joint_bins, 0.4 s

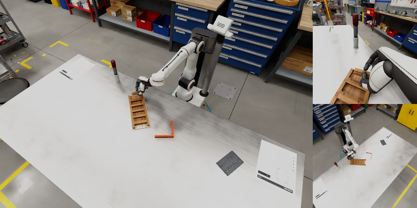R joints 12 -12 116 -74 95 113, 433 -266 832, 34 -31 -89, -70 -72 -2, 0, tips 25 51 155, 26 81 157, 10 64 91, -15 60 81, -31 59 74. Torso joints 179. Base. Camera 1155 350 1847, -53 -32 -78, -52 86 0

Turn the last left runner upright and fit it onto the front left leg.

137 136 129 131 119 136 0 128 128 128 128 128 128 128 128 128 128 128 128 128 128 128 128 128 128 128
